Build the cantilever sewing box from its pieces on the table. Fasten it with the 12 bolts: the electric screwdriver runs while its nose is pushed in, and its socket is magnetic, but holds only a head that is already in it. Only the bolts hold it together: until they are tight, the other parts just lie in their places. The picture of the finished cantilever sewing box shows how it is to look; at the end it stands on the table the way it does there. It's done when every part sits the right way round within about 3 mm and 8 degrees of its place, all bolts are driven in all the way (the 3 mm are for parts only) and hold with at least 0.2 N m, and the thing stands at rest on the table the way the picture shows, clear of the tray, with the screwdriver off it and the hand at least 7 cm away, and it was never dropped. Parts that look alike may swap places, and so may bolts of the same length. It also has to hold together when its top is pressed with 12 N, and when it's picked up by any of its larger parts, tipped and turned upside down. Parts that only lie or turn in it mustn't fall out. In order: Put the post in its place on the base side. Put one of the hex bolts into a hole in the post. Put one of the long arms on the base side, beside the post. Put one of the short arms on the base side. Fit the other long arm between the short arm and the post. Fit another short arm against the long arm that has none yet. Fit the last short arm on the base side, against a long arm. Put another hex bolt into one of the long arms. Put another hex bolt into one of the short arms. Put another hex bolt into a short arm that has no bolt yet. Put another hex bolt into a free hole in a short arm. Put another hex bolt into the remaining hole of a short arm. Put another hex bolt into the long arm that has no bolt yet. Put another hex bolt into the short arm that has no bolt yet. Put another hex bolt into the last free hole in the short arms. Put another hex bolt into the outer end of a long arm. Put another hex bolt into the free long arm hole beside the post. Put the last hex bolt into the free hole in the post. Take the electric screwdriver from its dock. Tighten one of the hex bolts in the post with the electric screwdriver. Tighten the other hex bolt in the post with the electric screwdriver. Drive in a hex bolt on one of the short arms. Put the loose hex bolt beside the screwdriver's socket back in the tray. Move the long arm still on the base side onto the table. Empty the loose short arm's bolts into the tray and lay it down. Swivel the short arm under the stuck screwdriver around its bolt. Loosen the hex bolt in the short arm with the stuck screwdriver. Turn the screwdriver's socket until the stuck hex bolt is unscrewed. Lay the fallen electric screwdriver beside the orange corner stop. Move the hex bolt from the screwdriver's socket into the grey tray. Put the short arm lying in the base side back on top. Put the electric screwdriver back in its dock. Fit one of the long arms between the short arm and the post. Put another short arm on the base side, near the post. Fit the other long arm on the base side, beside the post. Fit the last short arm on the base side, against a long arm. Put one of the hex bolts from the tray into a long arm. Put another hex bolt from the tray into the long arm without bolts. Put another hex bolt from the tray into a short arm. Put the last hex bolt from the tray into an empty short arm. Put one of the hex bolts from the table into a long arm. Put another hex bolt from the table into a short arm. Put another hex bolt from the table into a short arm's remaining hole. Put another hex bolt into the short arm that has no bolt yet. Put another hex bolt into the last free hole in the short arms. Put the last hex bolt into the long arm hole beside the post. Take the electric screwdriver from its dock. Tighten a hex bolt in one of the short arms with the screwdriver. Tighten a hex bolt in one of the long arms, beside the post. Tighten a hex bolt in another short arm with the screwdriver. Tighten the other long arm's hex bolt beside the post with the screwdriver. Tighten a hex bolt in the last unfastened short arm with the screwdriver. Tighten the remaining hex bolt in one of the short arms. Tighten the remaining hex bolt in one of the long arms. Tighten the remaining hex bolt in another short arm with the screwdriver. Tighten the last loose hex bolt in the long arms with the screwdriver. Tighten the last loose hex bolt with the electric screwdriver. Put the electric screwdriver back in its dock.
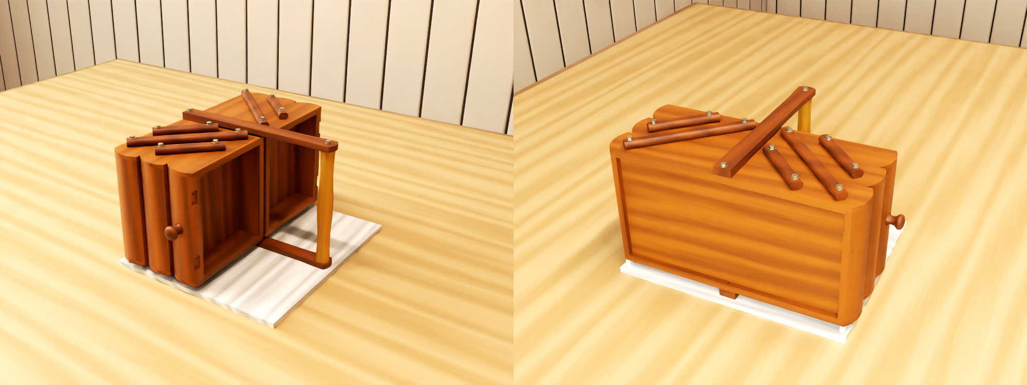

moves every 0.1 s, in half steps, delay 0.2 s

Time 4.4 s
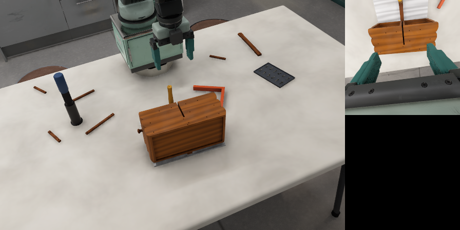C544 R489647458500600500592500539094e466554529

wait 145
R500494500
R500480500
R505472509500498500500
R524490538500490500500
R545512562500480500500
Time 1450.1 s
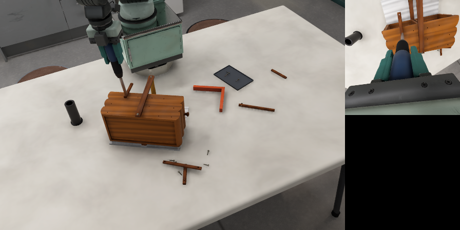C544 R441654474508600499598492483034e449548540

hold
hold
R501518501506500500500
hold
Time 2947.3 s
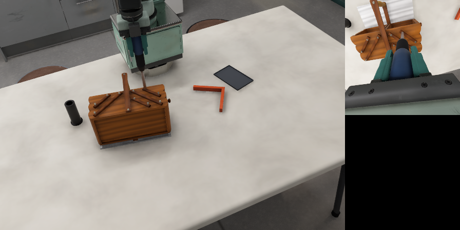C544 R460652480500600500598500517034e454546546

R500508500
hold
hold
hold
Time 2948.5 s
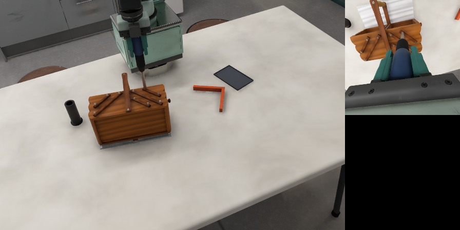C544 R460652480500600500598500517034e454546546

hold
hold
hold
R500508500
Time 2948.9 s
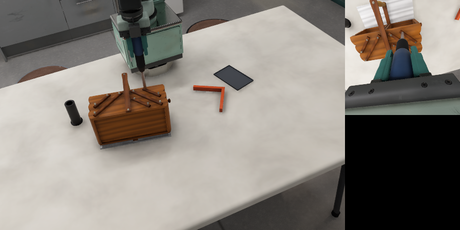C544 R460652480500600500598500517034e455546546

hold
hold
hold
hold
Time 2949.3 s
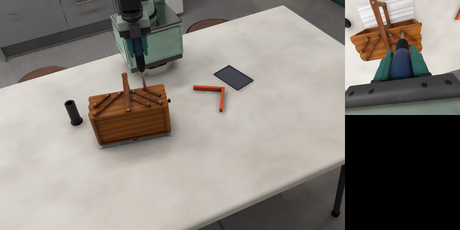C544 R460652480500600500598500518034e455546546

hold
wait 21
R500506500
R500502500
R500496500
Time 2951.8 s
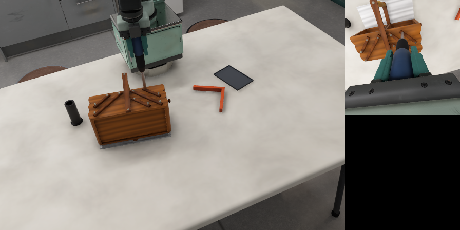C544 R460652480500600500598500517034e455546546

R500494500
R500494500
R500492500
R501490499
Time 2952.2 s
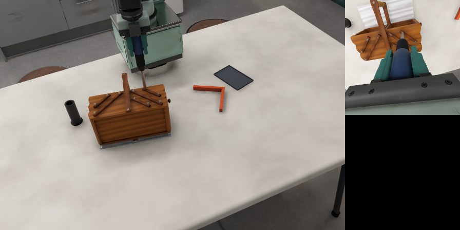C544 R460651480500600500599500517034e454546547

hold
R500496500
hold
hold
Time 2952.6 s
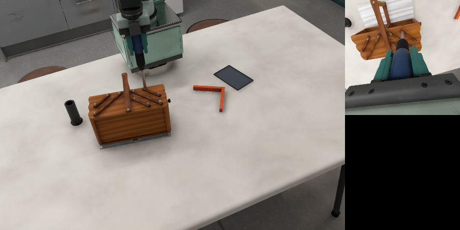C544 R460650480500600500599500517034e454546547

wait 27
R500496500
R503486497
R509476492
R526480478
R544492462
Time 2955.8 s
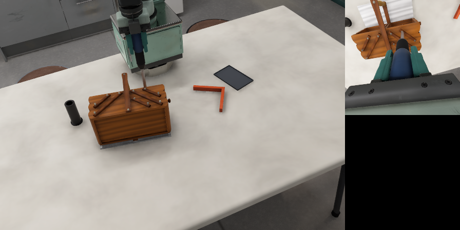C544 R461648479500600500599500517034e454546548

R549498459
R545500463
R531504474
R515508486
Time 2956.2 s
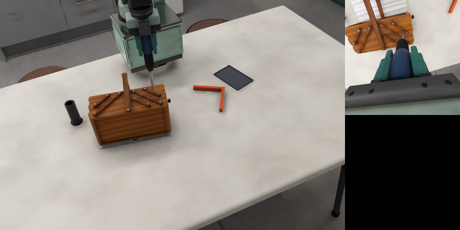C544 R471647471500600500598500517034e458548541

R506506495
hold
hold
hold
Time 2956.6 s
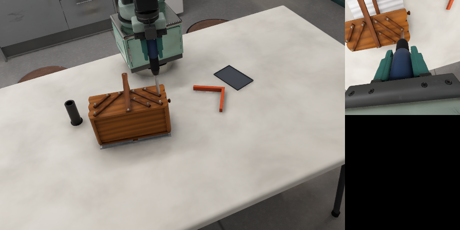C544 R473648469500600500598500517034e459549539

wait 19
R500498506
R500498508
R498498510
R498500510
hold
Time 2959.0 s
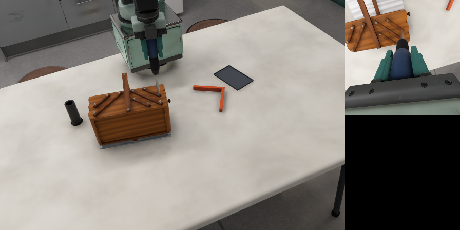C544 R473648470500600500599500517034e459549540

R500500503
hold
hold
hold
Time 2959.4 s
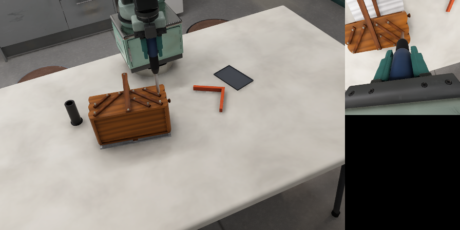C544 R473649472500600500599500517034e459548540

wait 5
R499498499501500499500
R497498497
R497498497501500499500
hold
hold
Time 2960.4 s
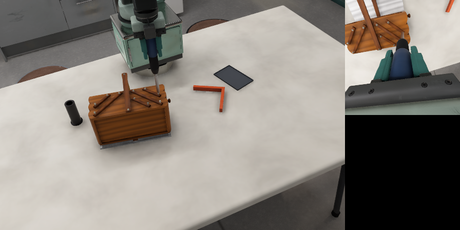C544 R472649471501600501598499517034e458549540

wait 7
R500500500
R500502500
hold
R500500500500498500500
R500500500500486500500
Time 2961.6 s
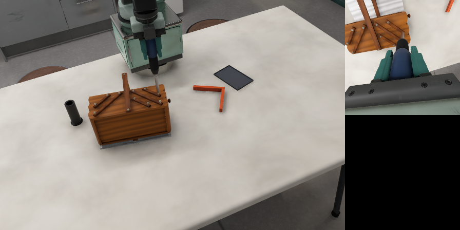C544 R472649471501600501598499517034e458549539

R501500501500470500500
R501500501500462500500
R500498500500462500500
R501498499500464500500
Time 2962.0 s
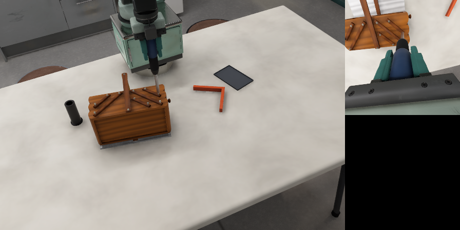C544 R472649471501600501595499532034e458549539

R501498499500466500500
R500498500500492500500
R500498500500520500500
R500498500500536500500
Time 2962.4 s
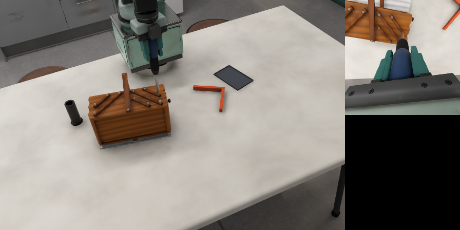C544 R473649471501600501584499555034e458549539

R497498500500538500500
R499498501500538500500
R500498500500536500500
R500498500500524500500
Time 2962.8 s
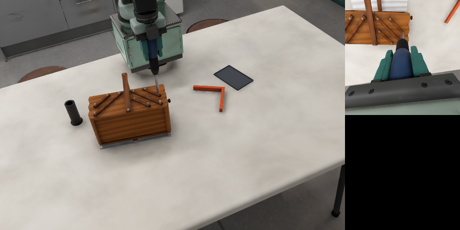C544 R472649471501600501595499532034e458549539

R500498500500508500500
hold
hold
hold
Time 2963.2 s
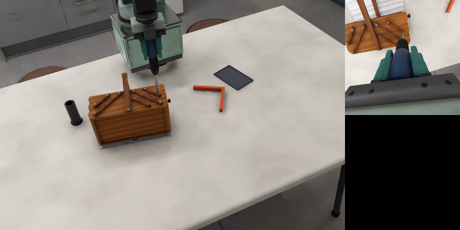C544 R472649471501600501598499517034e458549539

hold
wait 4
R501500501
R501500501499500501500
R501500501
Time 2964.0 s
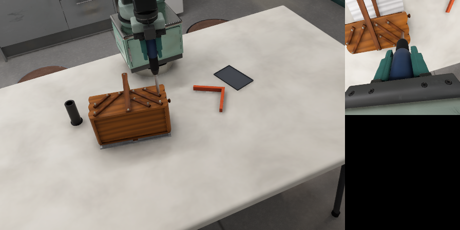C544 R472649471501600501598499518034e459549539

hold
hold
hold
hold
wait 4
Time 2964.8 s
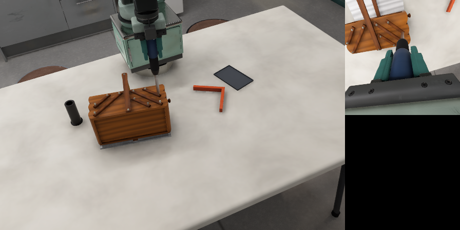C544 R473650471500600500598500518034e459549540

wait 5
R500500500
R500504500
R500506500
R500510500
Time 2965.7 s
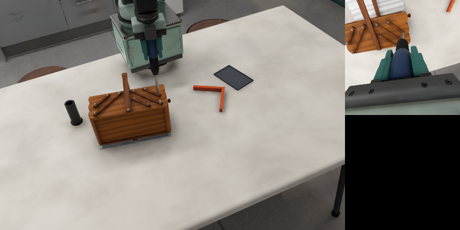C544 R473650471500600500598500518034e459549540

R500510500
R499508501
R499508501
hold
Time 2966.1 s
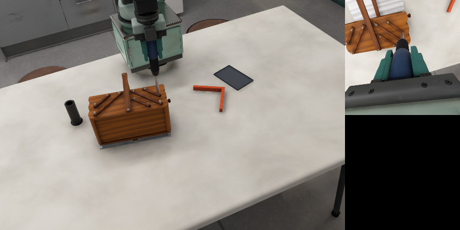C544 R473651471500600500598500518034e459549539

hold
hold
R501508501
hold
